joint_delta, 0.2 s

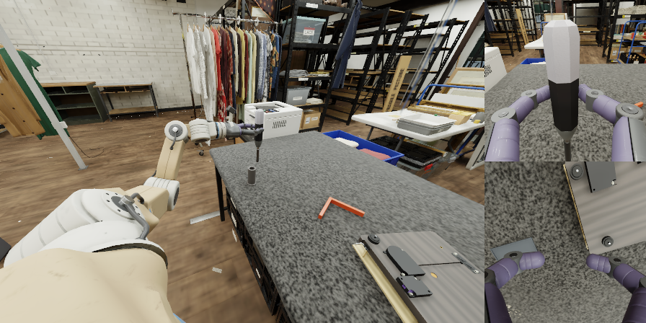R joints 138 21 -134 75 -77 46 103, 462 -299 991, 0 3 -100, 86 51 1, 44, tips 0 -30 130, 0 30 130. L joints 34 46 31 90 -70 -12 144, 563 495 1058, 95 -28 -11, -28 -96 1, 25, tips 0 20 145, 0 -21 146. Torso joints 392. Base. Head 48 31. Camera 94 69 1284, 57 64 -52, 74 -67 0

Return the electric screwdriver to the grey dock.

R500500499500500500500499i500500500 L466507530473513522457485t500471486i500544473 E500500
